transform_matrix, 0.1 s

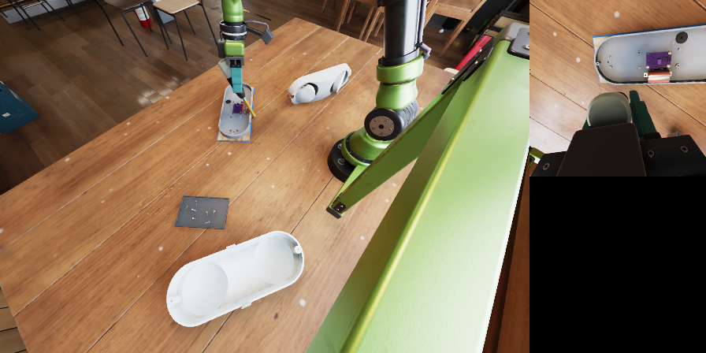R 420 108 172, -7 17 -98, 68 -71 -17, 34. Camera 21 451 527, 30 -36 -88, -77 -64 0
matrix: 0.726 0.684 -0.073 0.420 0.685 -0.708 0.172 0.108 0.066 -0.174 -0.982 0.172; gripper: 0.034

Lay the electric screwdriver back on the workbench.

matrix: 0.782 0.576 -0.238 0.390 0.609 -0.788 0.093 0.142 -0.134 -0.218 -0.967 0.157; gripper: 0.000
